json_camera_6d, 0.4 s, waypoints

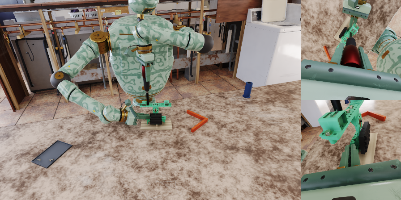R -18 87 1033, 89 8 45, 38 44 -81, 3. L -19 -109 927, 5 87 48, -38 -43 82, 36. Base. Camera 1392, -5 -87 -49
{"right": {"position": [-0.018, 0.087, 1.033], "rotation": [0.264, -0.894, -0.363, 0.378, 0.442, -0.814], "gripper": 0.003}, "left": {"position": [-0.019, -0.109, 0.927], "rotation": [-0.924, 0.224, -0.311, -0.380, -0.430, 0.819], "gripper": 0.036}, "base": [0.000, 0.000, 0.000]}

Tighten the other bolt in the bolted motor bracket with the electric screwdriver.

{"right": {"position": [-0.018, 0.089, 1.035], "rotation": [0.271, -0.893, -0.361, 0.377, 0.443, -0.813], "gripper": 0.007}, "left": {"position": [-0.019, -0.105, 0.929], "rotation": [-0.925, 0.225, -0.306, -0.376, -0.431, 0.821], "gripper": 0.000}, "base": [0.000, 0.000, 0.000]}
